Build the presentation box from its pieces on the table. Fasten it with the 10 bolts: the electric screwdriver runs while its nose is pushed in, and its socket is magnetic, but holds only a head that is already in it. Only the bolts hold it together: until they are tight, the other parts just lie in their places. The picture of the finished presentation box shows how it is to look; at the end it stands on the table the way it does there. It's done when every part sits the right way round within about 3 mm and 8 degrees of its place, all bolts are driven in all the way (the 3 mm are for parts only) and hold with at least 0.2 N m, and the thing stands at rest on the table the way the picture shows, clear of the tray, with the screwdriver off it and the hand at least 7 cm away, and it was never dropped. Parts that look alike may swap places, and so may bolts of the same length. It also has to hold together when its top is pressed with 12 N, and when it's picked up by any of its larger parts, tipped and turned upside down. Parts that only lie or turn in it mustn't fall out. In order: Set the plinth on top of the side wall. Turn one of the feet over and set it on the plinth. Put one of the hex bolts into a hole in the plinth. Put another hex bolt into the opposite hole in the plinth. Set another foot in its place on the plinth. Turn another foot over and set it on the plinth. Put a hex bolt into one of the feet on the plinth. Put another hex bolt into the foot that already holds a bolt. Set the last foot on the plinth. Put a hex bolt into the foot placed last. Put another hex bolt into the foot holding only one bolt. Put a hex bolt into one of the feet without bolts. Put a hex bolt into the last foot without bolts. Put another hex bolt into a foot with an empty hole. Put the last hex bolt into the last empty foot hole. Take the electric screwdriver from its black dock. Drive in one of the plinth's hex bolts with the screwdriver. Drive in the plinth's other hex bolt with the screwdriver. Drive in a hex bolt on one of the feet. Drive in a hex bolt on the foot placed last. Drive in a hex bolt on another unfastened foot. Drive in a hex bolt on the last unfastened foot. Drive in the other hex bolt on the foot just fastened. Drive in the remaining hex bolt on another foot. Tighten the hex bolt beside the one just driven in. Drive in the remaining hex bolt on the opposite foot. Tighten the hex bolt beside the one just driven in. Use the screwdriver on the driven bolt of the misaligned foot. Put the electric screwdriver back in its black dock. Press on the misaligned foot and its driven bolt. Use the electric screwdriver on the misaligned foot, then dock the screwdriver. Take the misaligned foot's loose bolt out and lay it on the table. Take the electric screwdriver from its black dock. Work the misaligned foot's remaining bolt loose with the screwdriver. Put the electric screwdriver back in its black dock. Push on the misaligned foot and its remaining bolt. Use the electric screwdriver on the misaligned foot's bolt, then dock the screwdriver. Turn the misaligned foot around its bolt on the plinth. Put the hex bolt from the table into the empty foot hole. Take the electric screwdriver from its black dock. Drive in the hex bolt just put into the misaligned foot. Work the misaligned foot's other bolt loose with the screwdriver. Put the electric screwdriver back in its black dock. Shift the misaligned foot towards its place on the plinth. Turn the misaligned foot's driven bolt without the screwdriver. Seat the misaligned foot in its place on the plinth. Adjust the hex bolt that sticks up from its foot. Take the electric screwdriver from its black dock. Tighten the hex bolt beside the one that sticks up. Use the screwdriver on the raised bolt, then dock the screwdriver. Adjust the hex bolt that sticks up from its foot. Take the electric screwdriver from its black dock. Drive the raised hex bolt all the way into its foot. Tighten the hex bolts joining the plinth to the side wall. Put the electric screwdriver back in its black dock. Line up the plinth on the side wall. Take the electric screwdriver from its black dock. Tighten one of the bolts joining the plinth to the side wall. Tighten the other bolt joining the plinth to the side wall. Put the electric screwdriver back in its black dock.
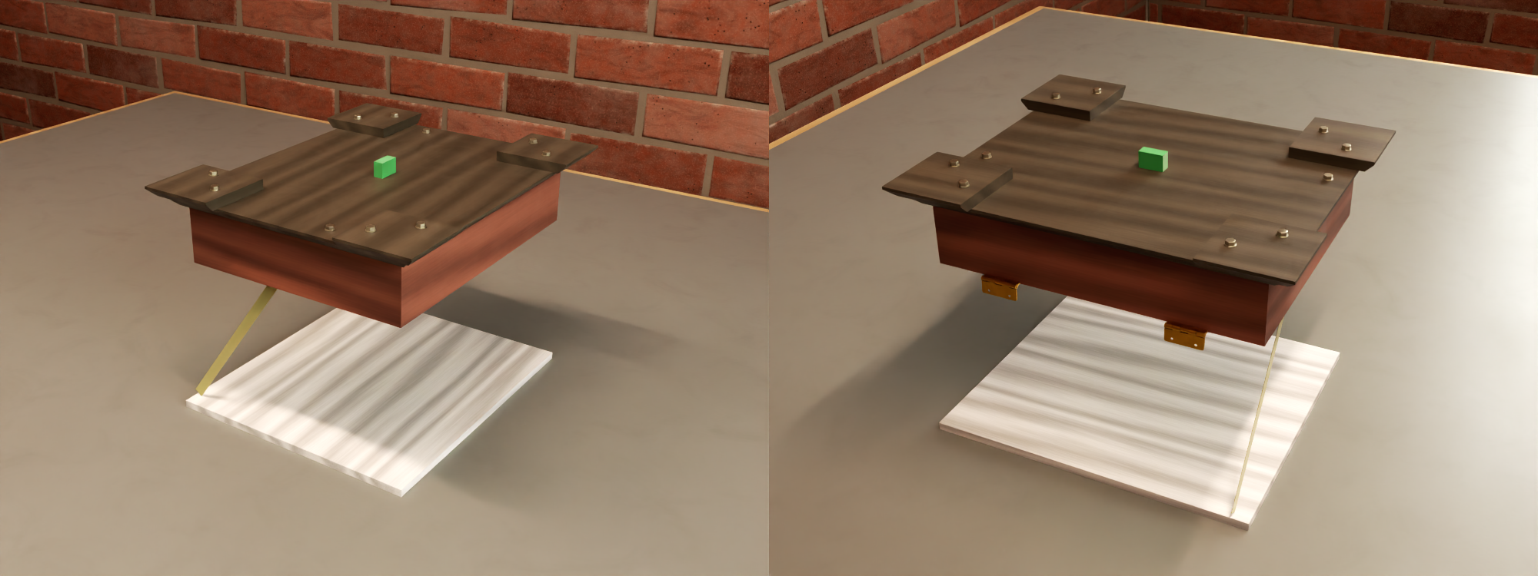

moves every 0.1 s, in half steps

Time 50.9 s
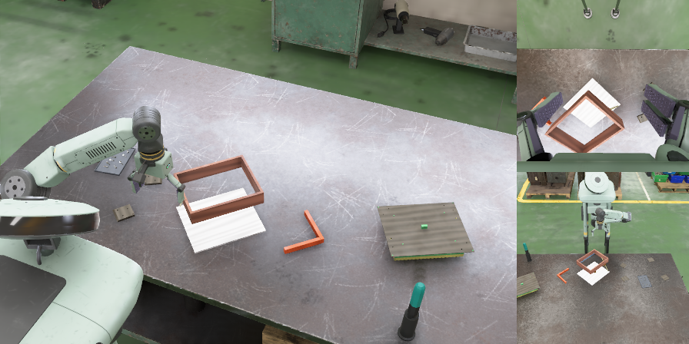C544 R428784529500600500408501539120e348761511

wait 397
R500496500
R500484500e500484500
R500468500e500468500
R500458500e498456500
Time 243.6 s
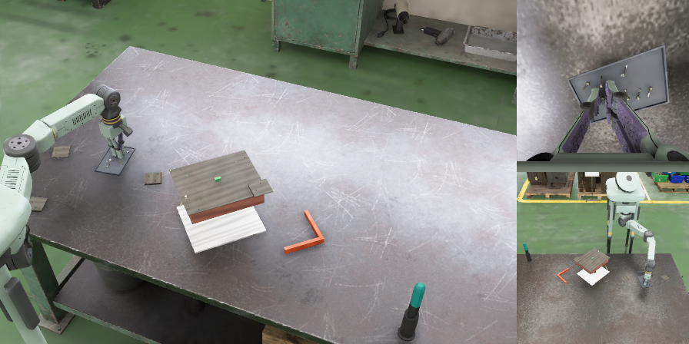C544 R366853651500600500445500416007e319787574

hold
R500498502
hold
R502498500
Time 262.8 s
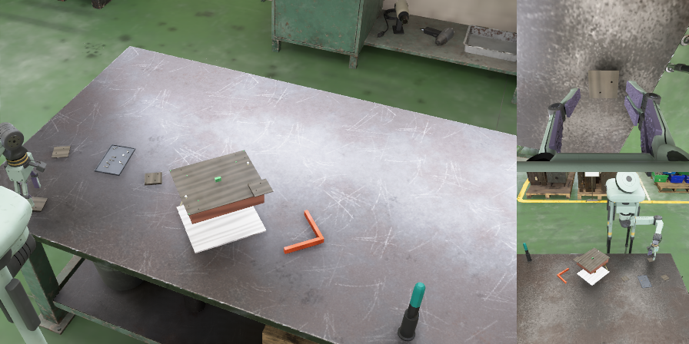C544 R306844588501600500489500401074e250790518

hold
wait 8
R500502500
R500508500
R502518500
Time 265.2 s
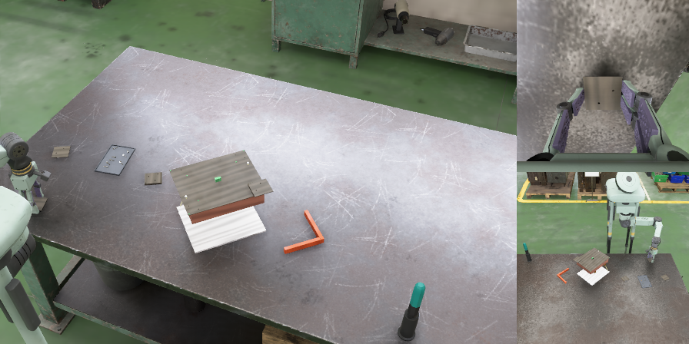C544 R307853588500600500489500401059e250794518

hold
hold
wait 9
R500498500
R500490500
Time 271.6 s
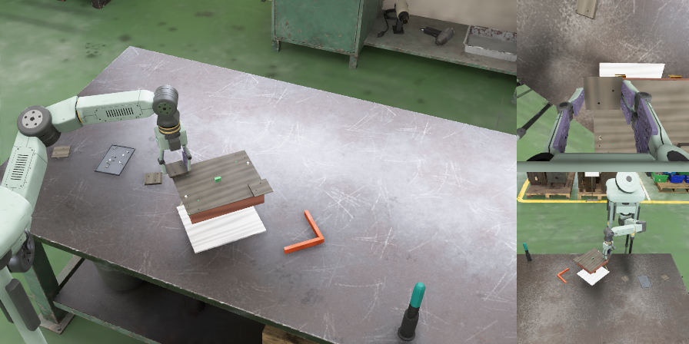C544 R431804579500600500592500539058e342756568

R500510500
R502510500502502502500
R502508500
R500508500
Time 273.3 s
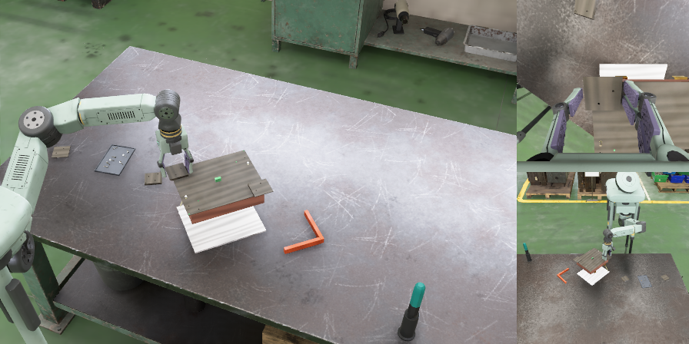C544 R431807579499600501593501537066e342757568

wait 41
R500498500
R500490500
R498482502
R495470507
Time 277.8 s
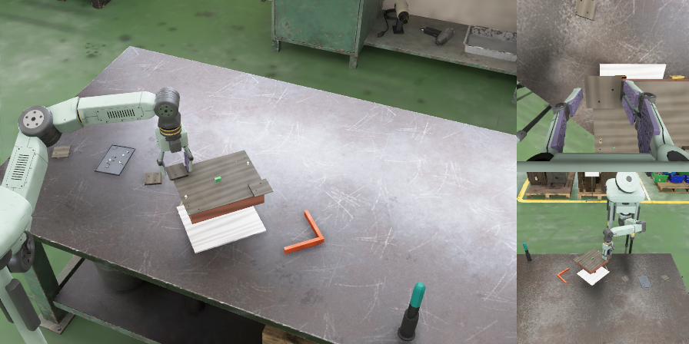C544 R431805579499600501593501537066e343756568

R489466516500502500508
R479468532500504500500
R468480548500506500500
R460506562500508500500
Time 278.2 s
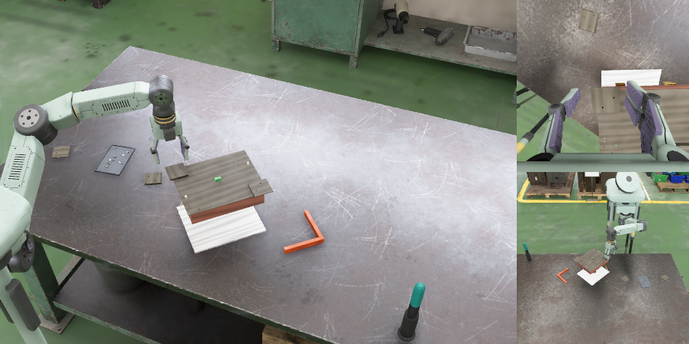C544 R426799587499600501594500534074e340754567

R453532569500510500500
R453556569498512500500
R456568564498512500500
R460578562500512500500
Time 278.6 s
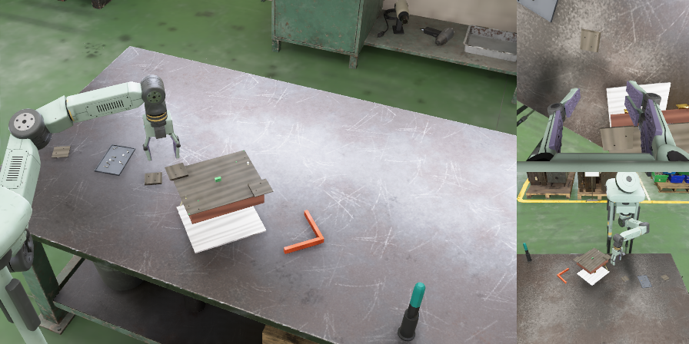C544 R417811601499600500596501526074e334761570

R458580560500510500500
R459580558500510498500
R458580562500510500500
R460580560500510500500
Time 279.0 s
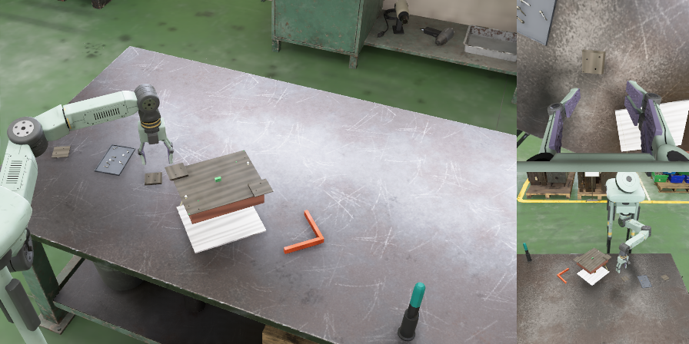C544 R409828613499600499598501519074e328770573

R459578558502510500500
R462568551502510498500
R469558544500508500500
R479542530500506500500
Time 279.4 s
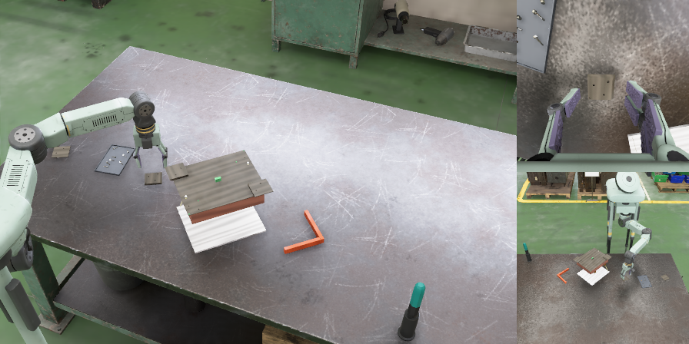C544 R401841623500600499599501513074e326778574

R487526518
R492512512502502500500
hold
hold
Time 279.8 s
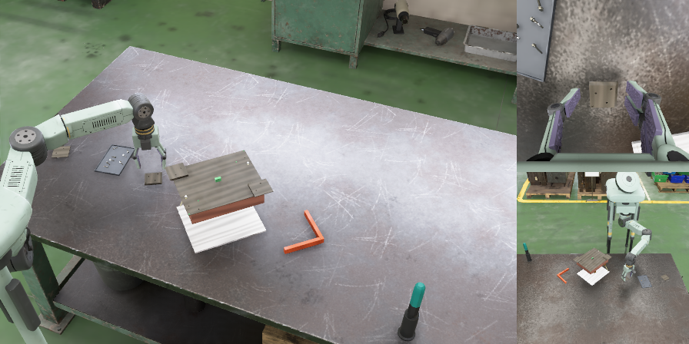C544 R400844625500600500599500511074e326780574

hold
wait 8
R500504500
R500510500
R502520498
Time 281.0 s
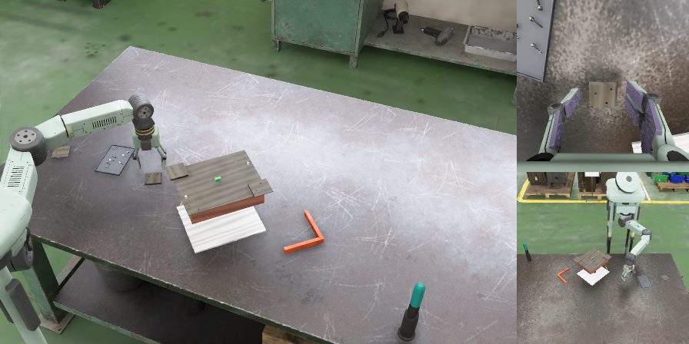C544 R400845625500600500599500512074e326780574

R502530498
R502536498
R502534500e496524503
R500526500502500500500
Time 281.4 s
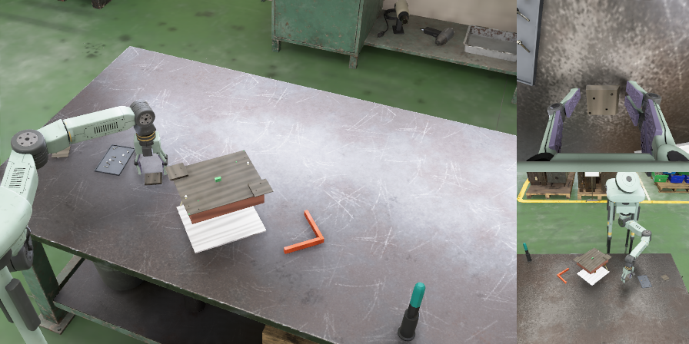C544 R401850625500600500599500512074e326784575

R500518500
R500512500
hold
R500500500500500500476
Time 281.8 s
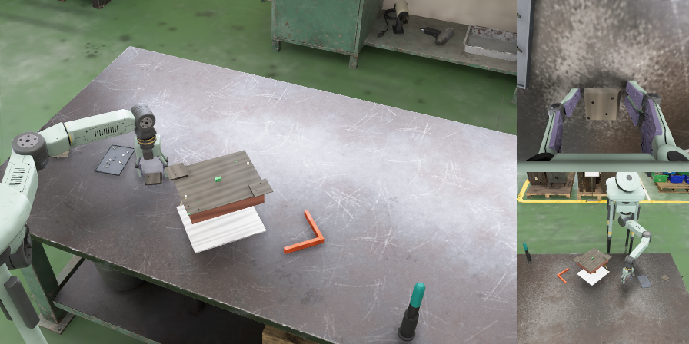C544 R401854625500600500599500512074e325786575

hold
hold
hold
hold
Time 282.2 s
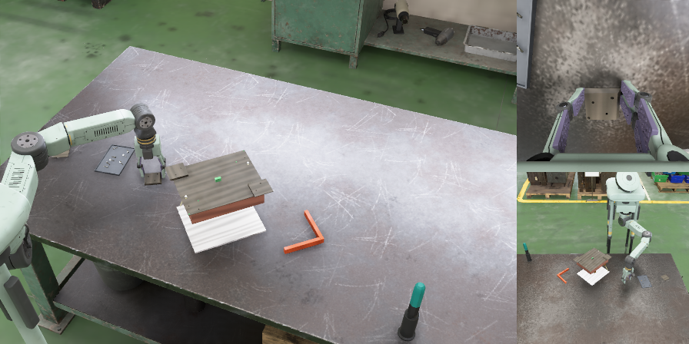C544 R400853625500600500599500512059e325786575

hold
hold
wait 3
R502502500500500500490
hold
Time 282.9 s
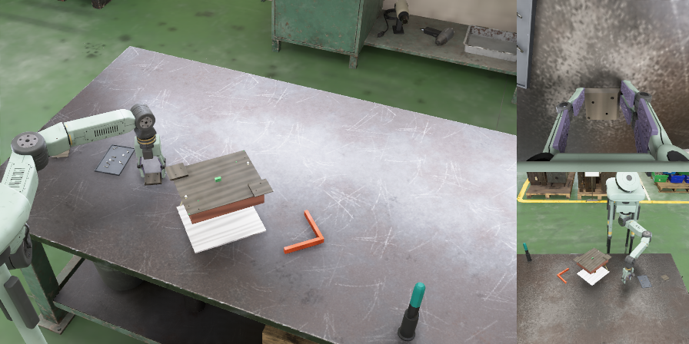C544 R400853625500600500599500512058e325786575

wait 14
R500498500
R500490500
R500478500
R498470500
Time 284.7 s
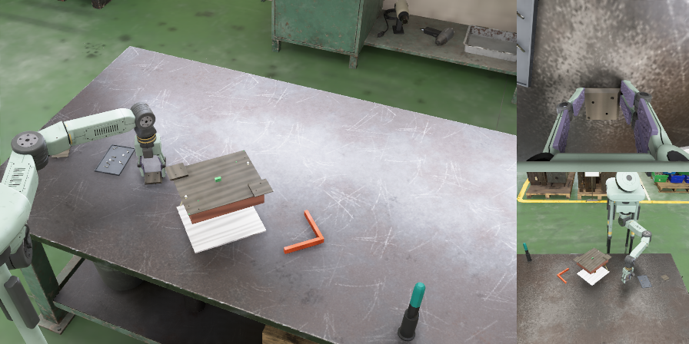C544 R401852625500600500599500512058e325785575

R498468500
R500474500
R500480500
hold
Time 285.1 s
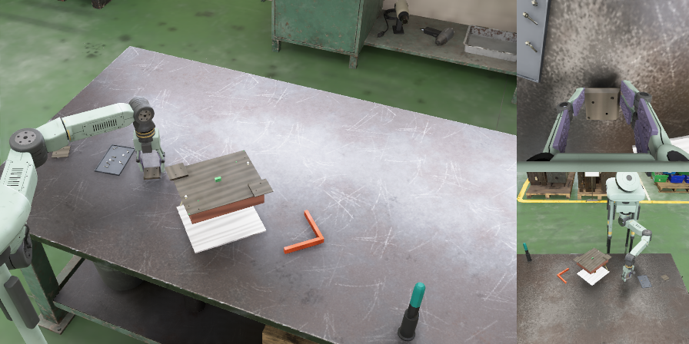C544 R401846625500600500599500512058e325782575

hold
hold
hold
hold
Re504468497
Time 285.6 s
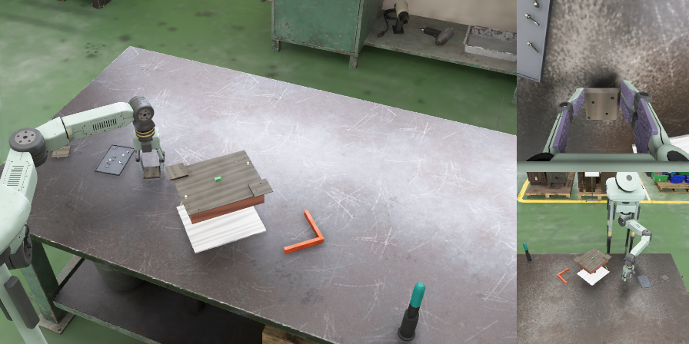C544 R401846625500600500599500512058e325782575

R502500500e511438494
Re516426489
Re520430488
Re524434486
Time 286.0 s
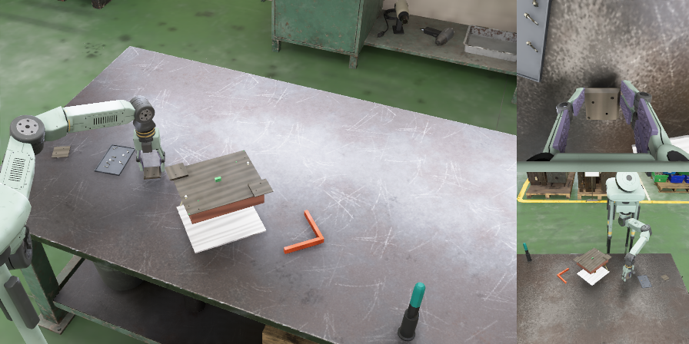C544 R401846625500600500599500512058e328769573

Re528436483
Re533442482
Re535442482
Re539448479
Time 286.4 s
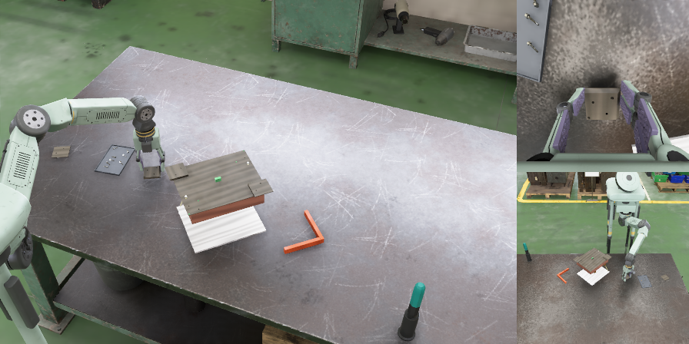C544 R401846625500600500599500512058e335756569

Re543452478
R498500500e535466482
hold
hold
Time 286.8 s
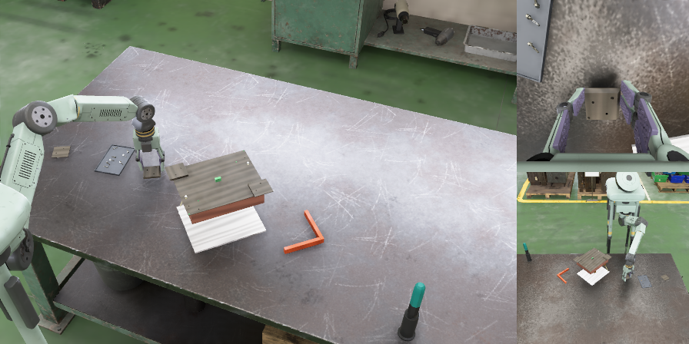C544 R401846625500600501599500512058e341749566

hold
hold
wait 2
R491498495501504496500
R478496492500510490500e453492498
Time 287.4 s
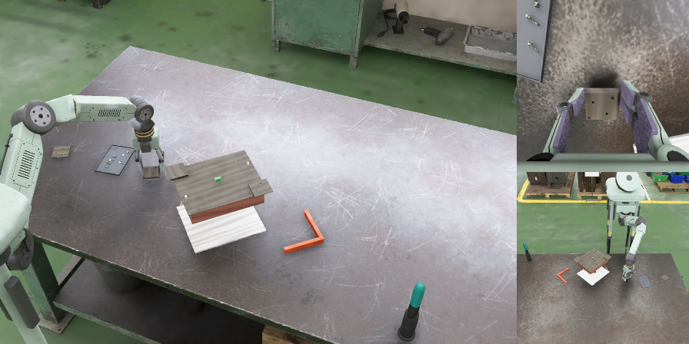C544 R399846624502600501600498510058e340749566

R457492485503518481500e406492496
R437490478504526475500e366502490
R420488473509534468500e328516479
R411484469510538464500e307546466
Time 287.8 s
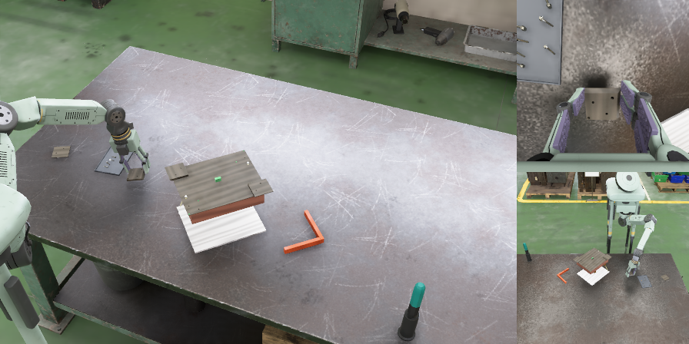C544 R386843620520598504597480490058e315748564

R405482468512540461500e300572449
R405484466516538461500
R405486466518538462500e342580418
R407486465520538462500
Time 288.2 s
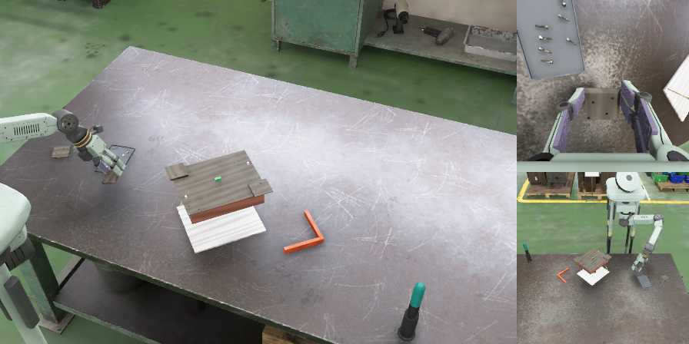C544 R367840613547588506582459461058e278762551

R407486467522536464500
R405486468526534463500
R407488465528532463500
R407492465528530463500
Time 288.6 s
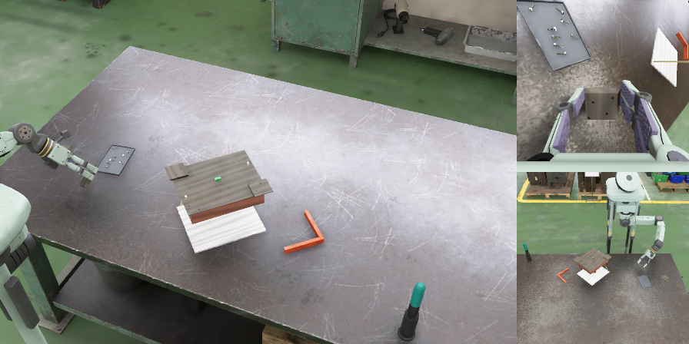C544 R347836606570571508558451435058e256783530

R405494466530530462500
R407496465532528464500
R405498466537524465500
R403500466538522463500
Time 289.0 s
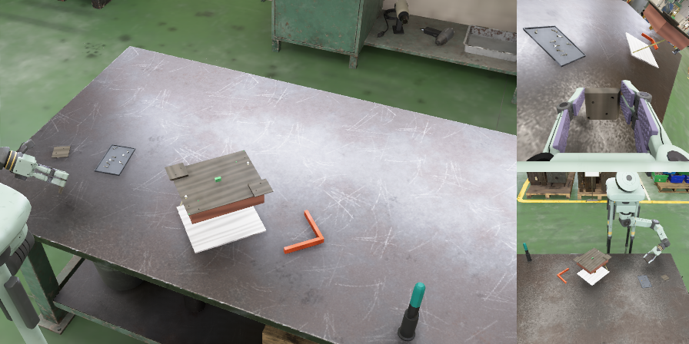C544 R327835599586549509533459415058e249808509

R407498465539520465500
R406500463539518465500
R407500465541516465500
R405500468541514465500e524562476
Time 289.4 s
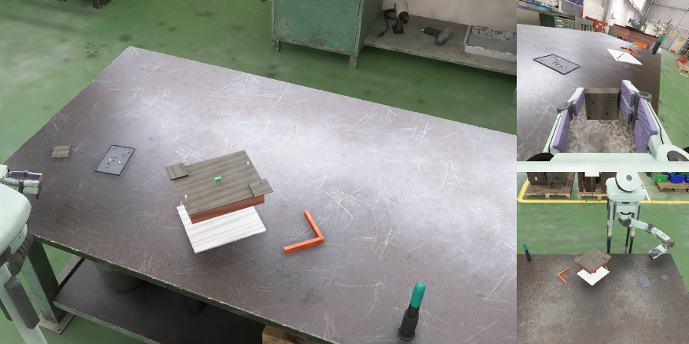C544 R308834592597523510515480403058e253826497

R416500470537510467500e518538487
R428500472532508472500
R448500481523506480500
R465500488516504487500
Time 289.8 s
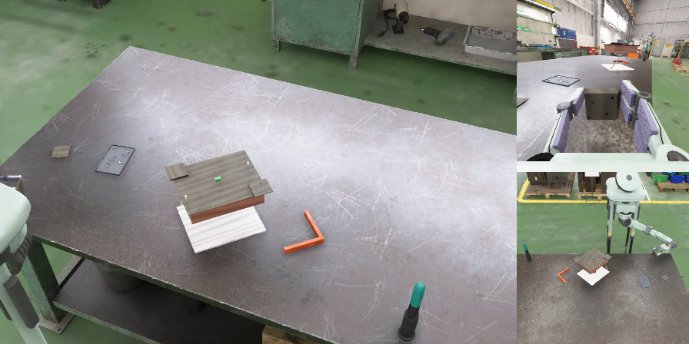C544 R295834588599506509509497400058e256833495

R485500494509502492500
hold
hold
hold
hold
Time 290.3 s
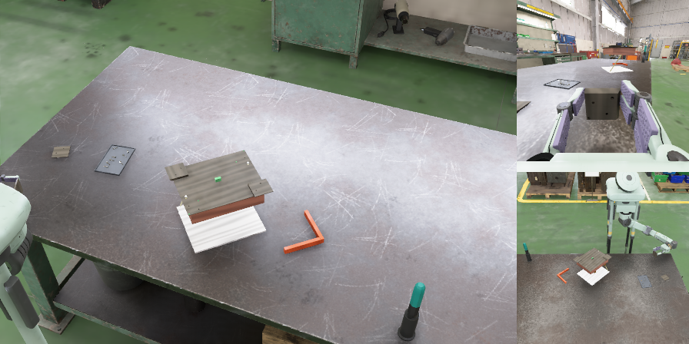C544 R293834587600502508508500400058e257834495

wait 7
R500502500
R500504500
R500510500
R500518500
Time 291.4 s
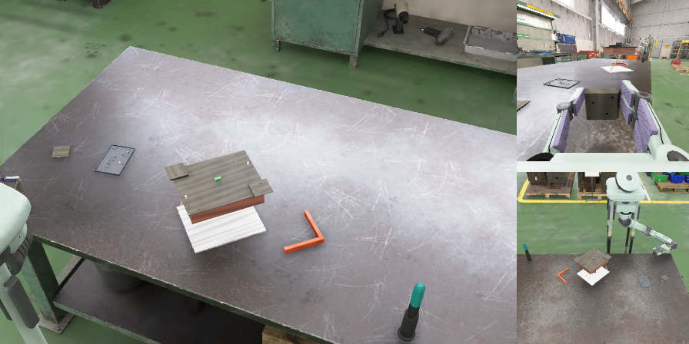C544 R293835587600502508508500400058e257834495

R500526500
R498530500
R500530500
R500526500
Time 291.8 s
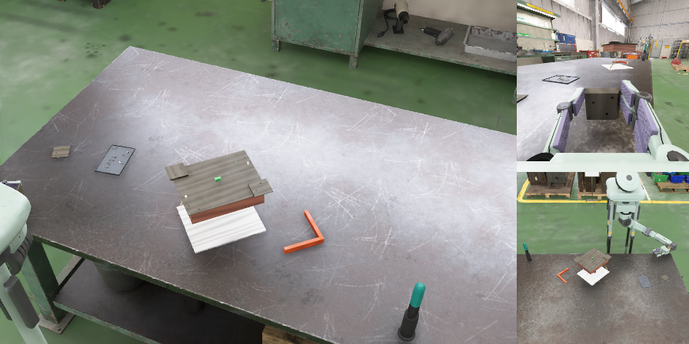C544 R293841587600502508508500400058e258836496

R500520500
R500516500
R500510500
R500506500
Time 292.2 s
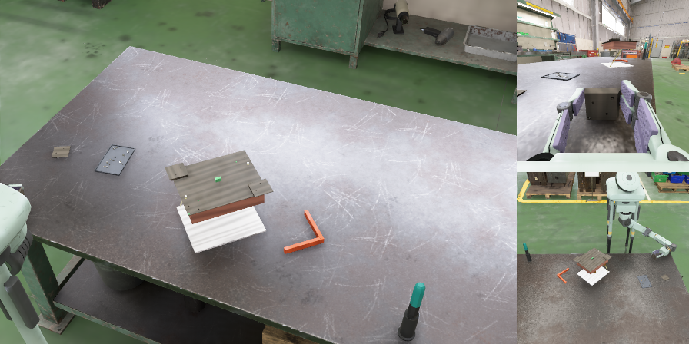C544 R293844587600502508508500400058e259838496

hold
R500502500
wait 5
R500502500
hold
hold
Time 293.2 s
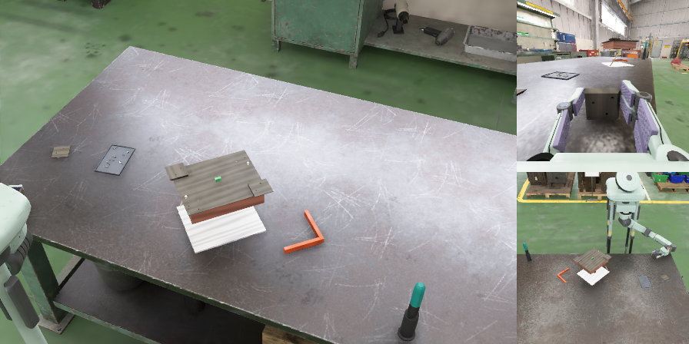C544 R293845587600502508508500400058e259838496

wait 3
R500500500500500500514
R500500500500500500512
hold
hold
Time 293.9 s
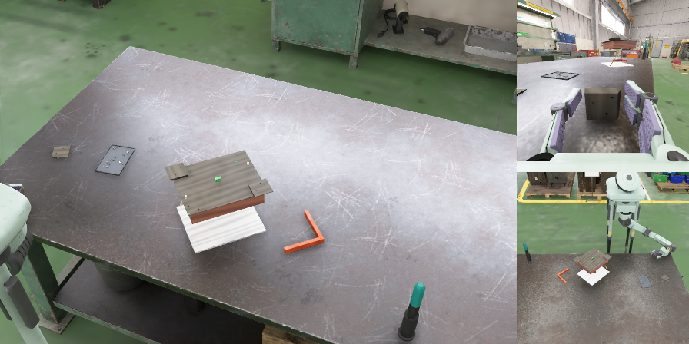C544 R293845587600502508508500400069e259838496

hold
hold
hold
hold
